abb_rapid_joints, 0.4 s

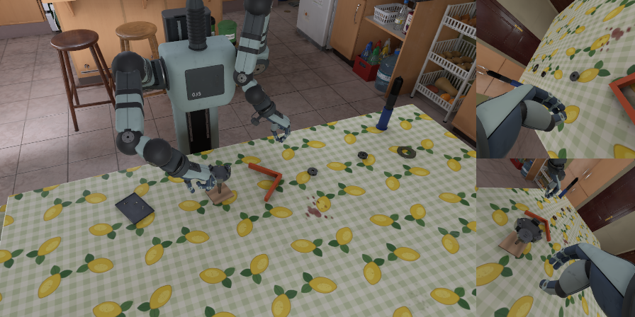R joints 129 8 -7 70 -62 -46 -48, 549 -141 155, -1 0 -100, 3 100 0, 30, tips 12 18 105, 20 61 106, 5 61 105, -8 34 56. L joints 156 -7 32 140 46 -18 87, 358 206 100, 0 -1 -100, -38 -93 1, 2, tips 14 -34 103, 20 -48 105, 6 -48 105, -8 -36 47. Torso joints 606. Base. Camera 1208 -268 882, -69 26 -68, 34 94 1
T_ROB_R: MoveAbsJ [129.2,7.6,-7.4,69.9,-61.6,-46.4,-47.6], vmax, fine, tool0;
T_ROB_R: g_MoveTo 30.3;
T_ROB_R: Set_thumb [12.4,17.9,104.5];
T_ROB_R: Set_index [20.2,61.0,105.7];
T_ROB_R: Set_middle [5.4,60.5,105.5];
T_ROB_R: Set_ring [-8.3,33.8,55.8];
T_ROB_L: MoveAbsJ [156.5,-7.2,32.2,140.1,45.5,-17.6,86.9], vmax, fine, tool0;
T_ROB_L: g_MoveTo 1.6;
T_ROB_L: Set_thumb [13.6,-34.1,103.3];
T_ROB_L: Set_index [20.1,-48.3,105.5];
T_ROB_L: Set_middle [5.6,-48.3,105.2];
T_ROB_L: Set_ring [-8.4,-36.1,47.0];
Set_torso [606.5];
Set_base [0.0,0.0,0.0];

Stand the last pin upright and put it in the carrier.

T_ROB_R: MoveAbsJ [129.1,7.5,-7.4,69.9,-61.6,-46.3,-47.7], vmax, fine, tool0;
T_ROB_R: g_MoveTo 30.0;
T_ROB_R: Set_thumb [12.2,17.9,104.5];
T_ROB_R: Set_middle [5.4,60.3,105.6];
T_ROB_R: Set_ring [-8.2,33.8,55.9];
T_ROB_L: MoveAbsJ [156.6,-5.6,42.5,139.2,50.7,-13.6,76.7], vmax, fine, tool0;
T_ROB_L: g_MoveTo 0.0;
T_ROB_L: Set_thumb [14.5,-40.0,101.3];
T_ROB_L: Set_index [19.1,-43.6,103.4];
T_ROB_L: Set_middle [5.5,-46.3,104.6];
T_ROB_L: Set_ring [-8.4,-36.1,46.9];
Set_base [0.0,-0.2,0.0];
